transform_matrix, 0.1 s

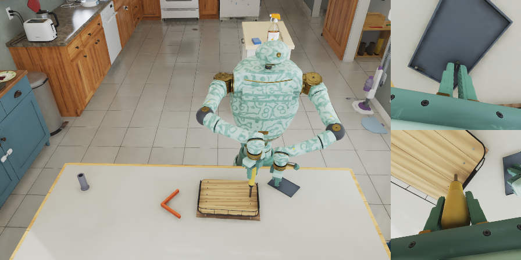R 541 -93 200, 0 1 -100, -71 70 0, 34. L 423 61 20, 0 0 -100, 95 -33 -1, 9. Base. Camera 1642 -248 1305, -79 -8 -60, -7 100 -4
right matrix: -0.703 -0.711 0.003 0.541 -0.711 0.703 0.005 -0.093 -0.006 0.002 -1.000 0.200; gripper: 0.034
left matrix: 0.327 0.945 -0.004 0.423 0.945 -0.327 0.003 0.061 0.002 -0.005 -1.000 0.020; gripper: 0.009
base: 0.000 0.000 0.000

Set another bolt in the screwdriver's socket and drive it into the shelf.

right matrix: -0.703 -0.711 0.004 0.541 -0.711 0.703 0.002 -0.094 -0.004 -0.001 -1.000 0.195; gripper: 0.000
left matrix: 0.327 0.945 -0.003 0.423 0.945 -0.327 0.002 0.061 0.001 -0.004 -1.000 0.015; gripper: 0.010
